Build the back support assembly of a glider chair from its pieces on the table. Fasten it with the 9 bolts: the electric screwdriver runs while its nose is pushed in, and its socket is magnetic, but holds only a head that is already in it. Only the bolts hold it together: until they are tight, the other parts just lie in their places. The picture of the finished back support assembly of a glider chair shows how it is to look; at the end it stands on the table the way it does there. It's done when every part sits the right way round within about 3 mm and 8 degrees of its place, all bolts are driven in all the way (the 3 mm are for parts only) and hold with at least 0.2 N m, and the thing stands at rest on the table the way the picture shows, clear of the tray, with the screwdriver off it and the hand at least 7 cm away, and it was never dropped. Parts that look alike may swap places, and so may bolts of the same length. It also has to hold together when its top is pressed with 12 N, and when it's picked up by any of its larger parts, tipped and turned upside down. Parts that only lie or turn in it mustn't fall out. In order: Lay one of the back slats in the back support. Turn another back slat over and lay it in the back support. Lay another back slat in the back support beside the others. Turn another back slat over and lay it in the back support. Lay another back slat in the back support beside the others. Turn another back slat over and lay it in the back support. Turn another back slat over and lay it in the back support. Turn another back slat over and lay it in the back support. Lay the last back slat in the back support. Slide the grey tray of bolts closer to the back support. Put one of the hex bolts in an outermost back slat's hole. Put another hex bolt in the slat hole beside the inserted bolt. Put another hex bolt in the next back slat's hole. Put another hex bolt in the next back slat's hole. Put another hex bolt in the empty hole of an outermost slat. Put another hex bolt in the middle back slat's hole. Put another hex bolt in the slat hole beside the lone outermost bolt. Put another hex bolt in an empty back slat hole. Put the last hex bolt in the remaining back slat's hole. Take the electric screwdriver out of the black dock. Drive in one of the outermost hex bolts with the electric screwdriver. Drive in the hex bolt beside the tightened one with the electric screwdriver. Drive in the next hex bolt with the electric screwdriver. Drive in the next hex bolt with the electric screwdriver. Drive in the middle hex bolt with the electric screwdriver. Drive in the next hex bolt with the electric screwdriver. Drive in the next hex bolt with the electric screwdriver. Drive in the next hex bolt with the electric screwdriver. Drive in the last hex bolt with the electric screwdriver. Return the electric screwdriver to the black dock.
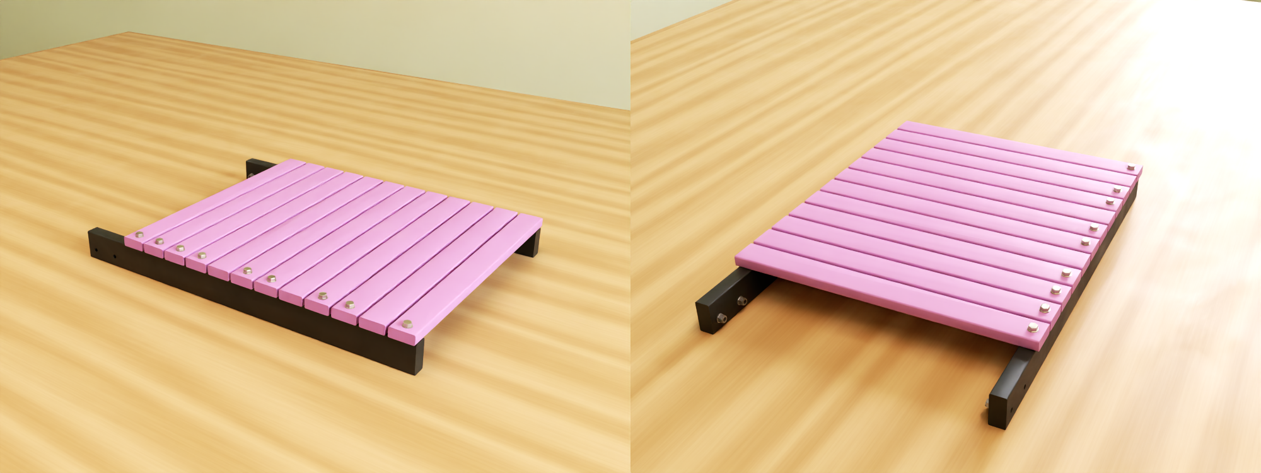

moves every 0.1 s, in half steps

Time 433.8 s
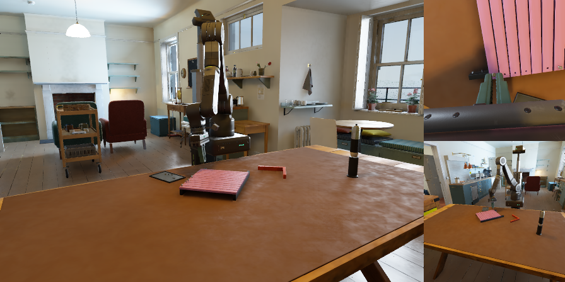C511 R484590576512599495468500405006e497444603

R502514504502492502500
hold
hold
hold
hold
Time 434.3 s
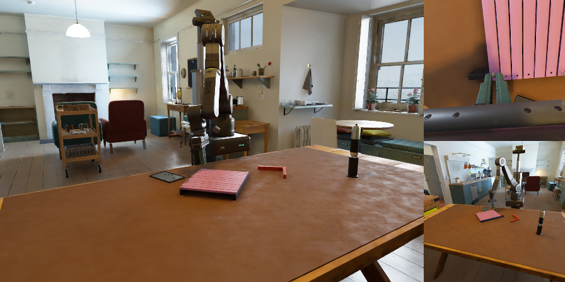C511 R484592577512599497471500404006e497445601

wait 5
R500500502
R498504502
R496510504498500500500
R496512504
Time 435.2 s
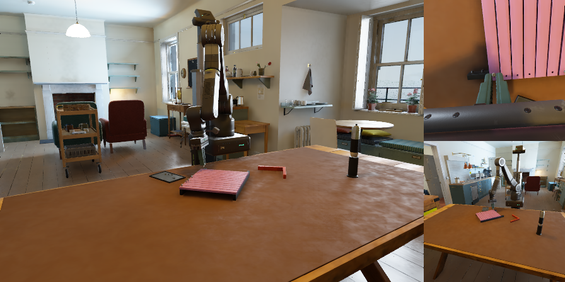C511 R483593577512599496471500404006e497446600

R496508504498498500500
hold
R500500502
hold
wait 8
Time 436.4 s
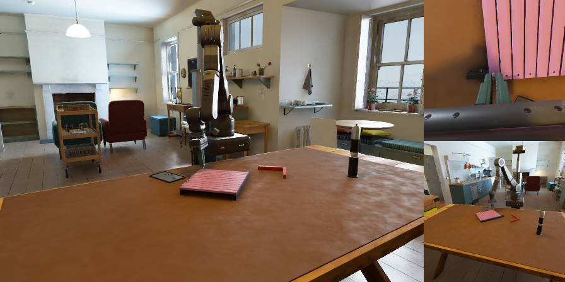C511 R483594577512599496472499404006e496447599

R498502502
R496504502
R494506502
R494504504
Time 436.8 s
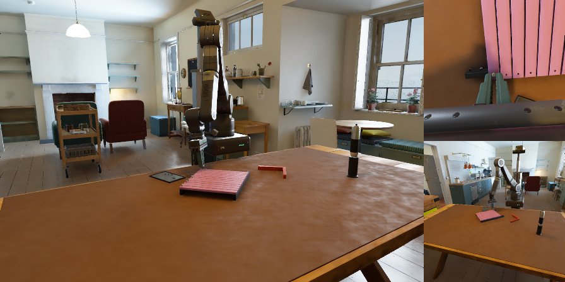C511 R482595577512599496472499404006e495448599

R496502502
R500502502
hold
R502502502
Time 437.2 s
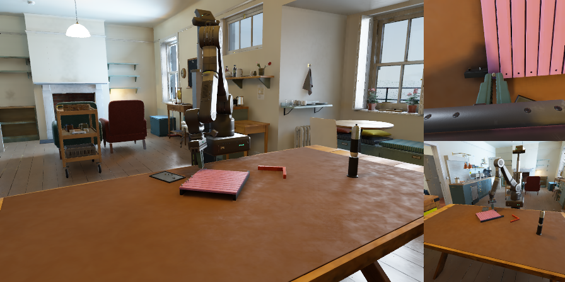C511 R481596577512599496472499404006e494448598

hold
hold
R502500502498500498500
R502500502498500494500
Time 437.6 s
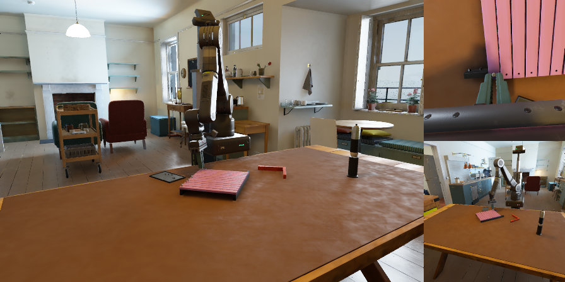C511 R481596577513599495472499404006e494449598

R502502502497502488500
R500504502495500482500
R500504502493500478500
R498502504493500478500
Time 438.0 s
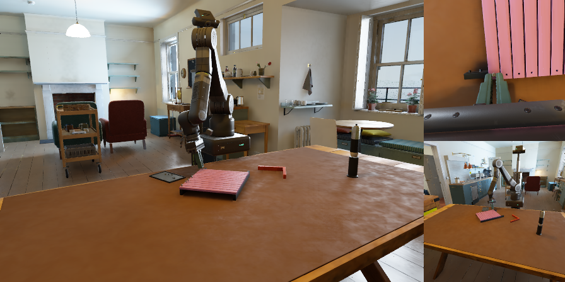C511 R481597577526596491472499404006e487450598

R498502504495500478500
R498502502495500478500
R498502500493500480500
R498502500493500482500
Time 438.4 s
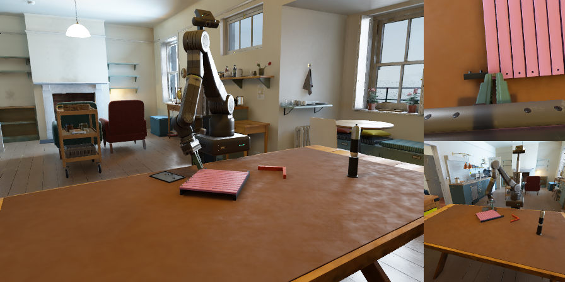C511 R481598578540591487472499404006e478453599

R500500502497500488500
hold
hold
hold
hold
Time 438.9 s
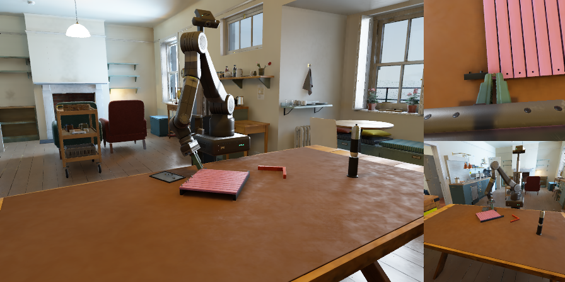C511 R481598578543589487472500404006e475454598

hold
hold
hold
hold
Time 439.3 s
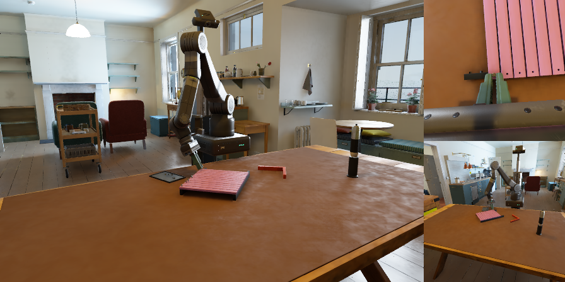C511 R481598578543589487472500404006e475454598

R500500502498500500514
R500500502498500500506
hold
hold
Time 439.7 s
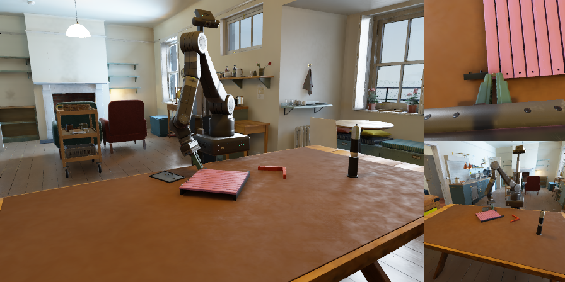C511 R481598578543589486472499404017e475454598

hold
hold
hold
hold
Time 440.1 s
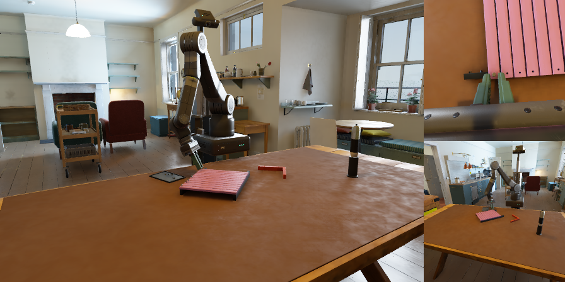C511 R480598578543589486472499404012e475454599

hold
hold
hold
hold
hold
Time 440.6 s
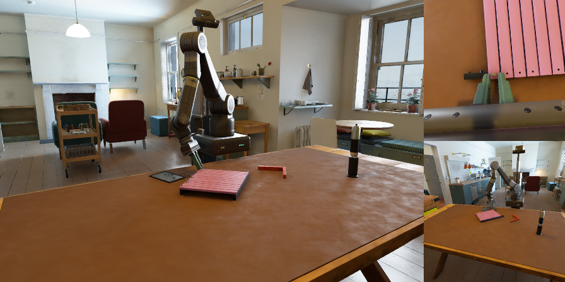C511 R480598578543589486472499404012e475454599

R500492500502500500500
R496482500504502502500
R490476499510506503507
R484480499522514505500
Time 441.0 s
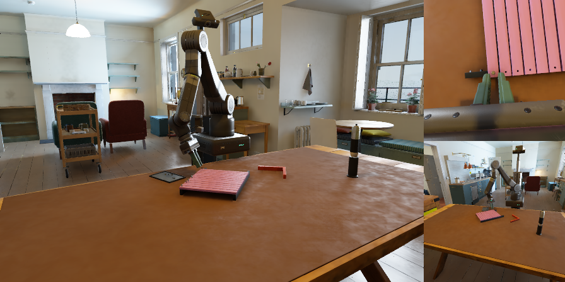C511 R479595578542590489470502405012e476452600

R474488498537522510500
R466496498547528515500
R460500496551532519500
R454502495551534523500
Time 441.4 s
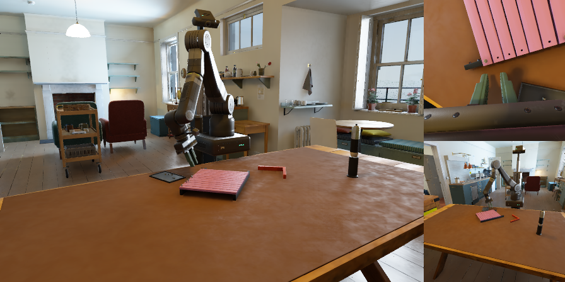C511 R472593577533594511451527417019e480453597

R451504493552534527500
R450506495552534529500
R450508495550534533500
R452508495548534535500
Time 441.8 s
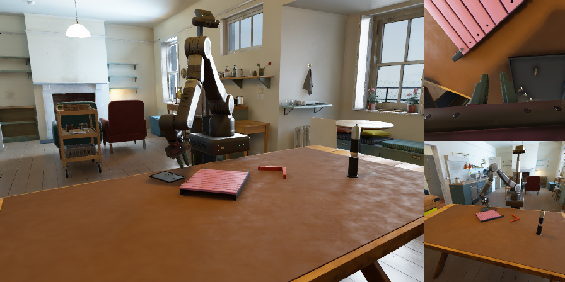C511 R461595575520590539426540446019e480462589

R453506493546532539500
R456506495547530541500
R460506496543528543500
R466506498541526544500
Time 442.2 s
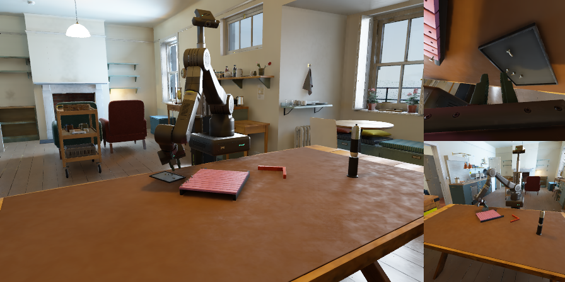C511 R451596573507576564406527478019e479476579

R474506502536522540500
R482506503528516534500
R490504503522510527500
R496502504515508519500
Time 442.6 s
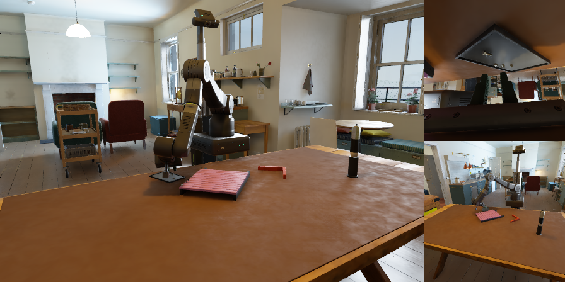C511 R447597573499561579400505495019e479488573

R498502504509504511500
hold
hold
hold
hold
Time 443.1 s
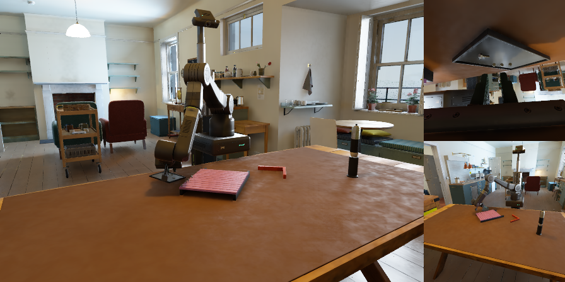C511 R447598573497558582400500496019e479491572

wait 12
R500502506500498500494
R501510514500496500500
R501516520500494500500
R499518520498490500500
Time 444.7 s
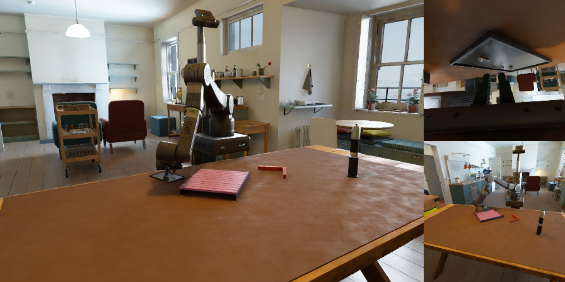C511 R447600576495557582400500494013e480491572

R499516516498492500500
R501512512500496502500
R500508508
R502506506
